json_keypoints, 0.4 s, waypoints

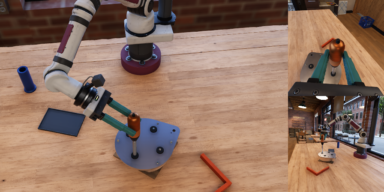R 486 -76 228, 37 79 -49, 91 -42 1, 35. Camera 985 -111 954, -64 8 -77, 12 99 0
{"arm": {"points": [441.4, -170.5, 286.6, 461.2, -64.3, 227.5, 511.1, -87.7, 227.9]}}

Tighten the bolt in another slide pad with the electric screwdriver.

{"arm": {"points": [441.4, -170.2, 282.9, 465.6, -66.3, 223.5, 506.8, -85.6, 223.9]}}
